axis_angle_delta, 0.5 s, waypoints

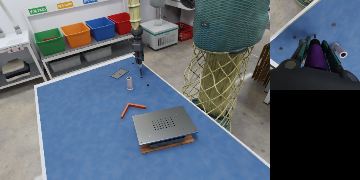R 481 -339 170, 0 1 -100, 85 52 1, 34. Base. Camera 1195 657 831, -42 -66 -61, -80 59 -9

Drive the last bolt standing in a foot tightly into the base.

position: 0.5 -0.4 2.3; rotation: -0.99 -0.14 0.01 0.6; gripper: 2.5
base: 0.0 0.0 0.0
